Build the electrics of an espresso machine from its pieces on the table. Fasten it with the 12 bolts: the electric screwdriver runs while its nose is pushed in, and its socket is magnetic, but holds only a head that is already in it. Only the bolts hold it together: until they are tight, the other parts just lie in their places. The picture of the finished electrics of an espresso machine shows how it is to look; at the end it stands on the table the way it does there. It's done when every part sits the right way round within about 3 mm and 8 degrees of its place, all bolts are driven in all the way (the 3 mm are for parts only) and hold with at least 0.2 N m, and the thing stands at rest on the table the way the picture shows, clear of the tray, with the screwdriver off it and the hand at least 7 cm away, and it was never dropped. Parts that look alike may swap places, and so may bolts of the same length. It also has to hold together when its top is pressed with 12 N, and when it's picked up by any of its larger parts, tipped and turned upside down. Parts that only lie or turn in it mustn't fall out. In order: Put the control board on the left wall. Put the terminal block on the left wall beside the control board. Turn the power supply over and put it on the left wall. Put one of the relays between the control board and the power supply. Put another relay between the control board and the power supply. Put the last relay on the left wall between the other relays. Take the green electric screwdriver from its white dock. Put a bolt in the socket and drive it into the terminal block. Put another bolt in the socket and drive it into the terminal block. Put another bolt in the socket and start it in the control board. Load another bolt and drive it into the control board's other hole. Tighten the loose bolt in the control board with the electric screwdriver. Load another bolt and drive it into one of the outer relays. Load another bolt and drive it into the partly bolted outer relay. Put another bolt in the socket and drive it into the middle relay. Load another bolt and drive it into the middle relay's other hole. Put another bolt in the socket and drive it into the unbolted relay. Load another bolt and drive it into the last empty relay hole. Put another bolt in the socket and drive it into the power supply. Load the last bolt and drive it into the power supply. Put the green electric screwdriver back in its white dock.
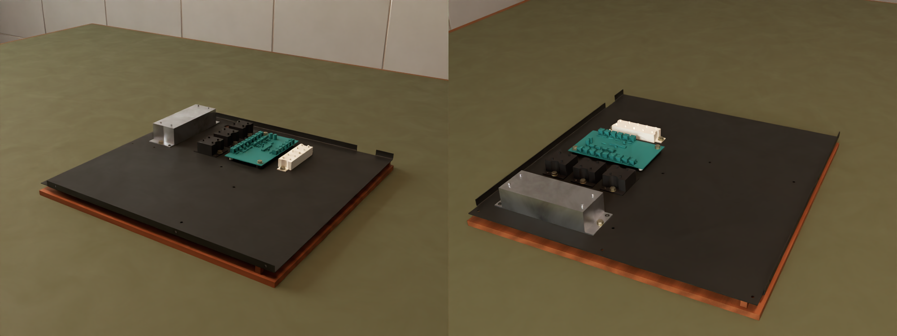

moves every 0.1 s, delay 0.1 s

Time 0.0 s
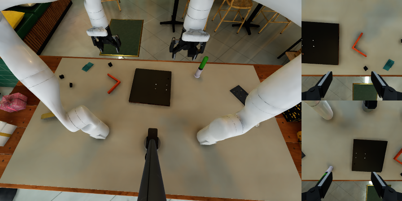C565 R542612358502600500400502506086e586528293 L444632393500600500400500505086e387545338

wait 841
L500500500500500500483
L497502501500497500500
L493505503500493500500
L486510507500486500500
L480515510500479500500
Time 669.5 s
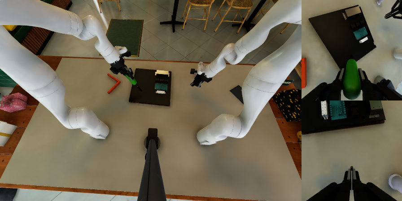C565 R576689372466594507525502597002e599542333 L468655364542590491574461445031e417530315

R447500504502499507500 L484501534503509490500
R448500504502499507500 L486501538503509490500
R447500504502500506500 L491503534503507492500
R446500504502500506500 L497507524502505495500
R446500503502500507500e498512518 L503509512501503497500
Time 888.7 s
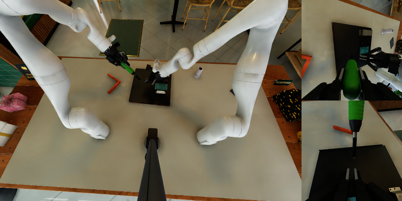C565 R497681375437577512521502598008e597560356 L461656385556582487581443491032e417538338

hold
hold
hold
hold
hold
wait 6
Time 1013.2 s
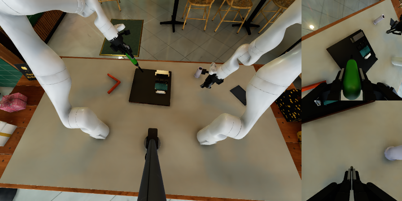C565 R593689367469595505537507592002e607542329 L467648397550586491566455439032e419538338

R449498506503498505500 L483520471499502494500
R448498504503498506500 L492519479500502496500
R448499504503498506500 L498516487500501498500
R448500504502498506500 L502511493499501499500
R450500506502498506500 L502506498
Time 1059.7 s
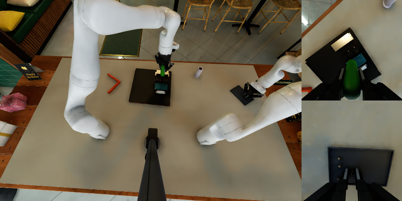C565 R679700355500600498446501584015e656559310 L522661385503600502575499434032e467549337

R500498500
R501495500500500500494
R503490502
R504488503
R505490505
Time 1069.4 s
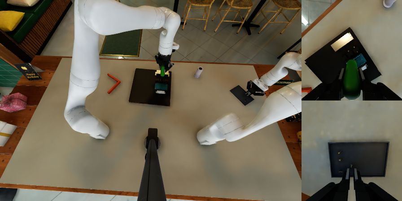C565 R681697356500600498452501588008e655558310 L522662385502600502575499434032e467549337

R501507500500504500500 L500506500
R500505500500502500500
R500503500
hold
hold
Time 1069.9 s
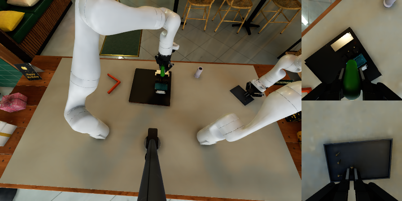C565 R682700356500600498457502590008e656560312 L522662385502600502575499434032e467550338

R500501500500500500495
L500506500
hold
hold
hold
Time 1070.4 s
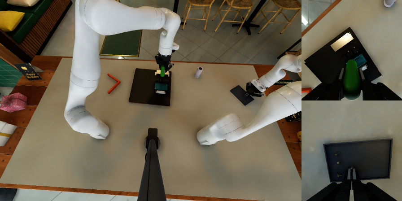C565 R682700356500600498457502590002e656560312 L522662385502600501575499434032e467550338

hold
hold
hold
L499506500
hold
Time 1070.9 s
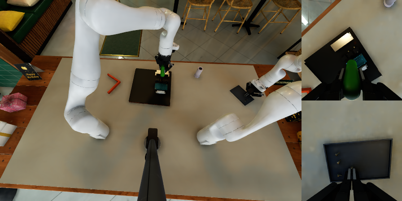C565 R682700356500600498457501590002e656560312 L522663385502600502575499434032e467550338

hold
L500506500
hold
L500506500
hold
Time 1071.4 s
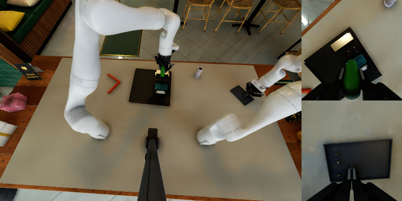C565 R682700356500600498457501590002e656560312 L522663385502600502575499434032e467550338

hold
hold
L500505499
hold
hold
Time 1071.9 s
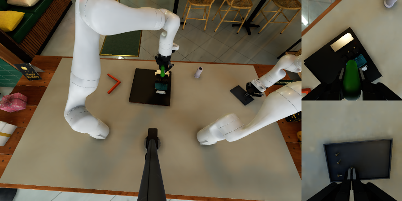C565 R682700356500600498457501590002e656560312 L522663385503600502575499434031e467550338

hold
hold
hold
hold
hold
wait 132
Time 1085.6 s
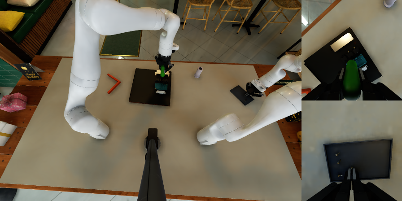C565 R682700356500600498457502590002e656560312 L522663385503600502575499434031e467550338

hold
hold
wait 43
R500500500500500500503
L500502499
L500498499
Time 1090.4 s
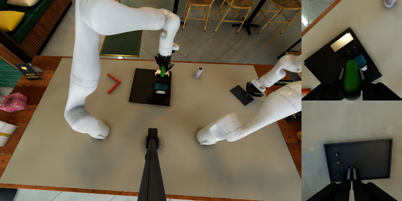C565 R682700356500600498457502590009e656560312 L522663385503600502575499434031e467550338

L500493499
L500489500
L500482500
L500480501
R500499500 L499487501
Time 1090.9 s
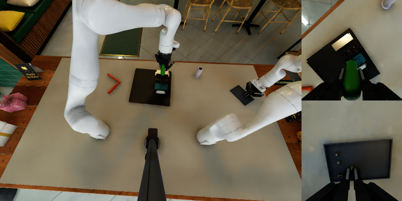C565 R682700356500600498457502590008e656560312 L522658385503600502575499434031e466549337

R500498500 L500492501
hold
hold
hold
hold
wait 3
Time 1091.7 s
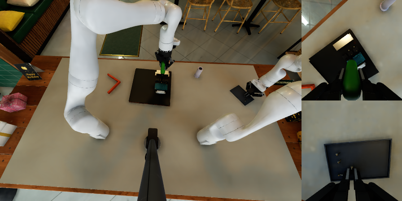C565 R682700356500600498457502590008e656560312 L522655385503600502575499434031e465548336

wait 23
R500501500500501500500
hold
R499502500500501500500
R499502500
hold
hold
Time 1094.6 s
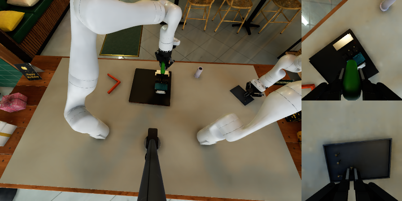C565 R681700356500600498458502591008e656560312 L522655385503600502575499434031e465548336

R500501499500500500495
hold
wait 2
R500501500
hold
hold
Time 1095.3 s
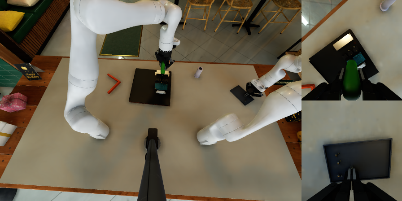C565 R681700356500600498458502591002e656560312 L522655385503600502575499434031e465548336

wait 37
R500499500 L497499504500499499500
R500496500 L493499509500498498500
R496489501 L484498519499496496500
R491484501500501501500 L478498526498494494500
R479484503500503502500 L469499531497491492500
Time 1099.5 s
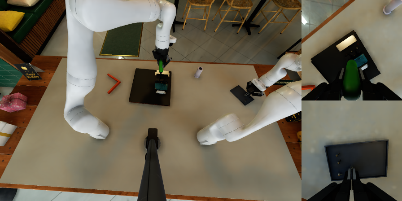C565 R680697356500600499459501591002e655559311 L517655391506600501578496437031e463547338

R466486505500504504500 L465500531496490490500
R456489507501504505500 L460500529496489489500
R452492505501504505500 L457500524495488488500
R450494506501505505500 L455500514494488487500e461494506
R451494506501505506500 L453499505494488487500
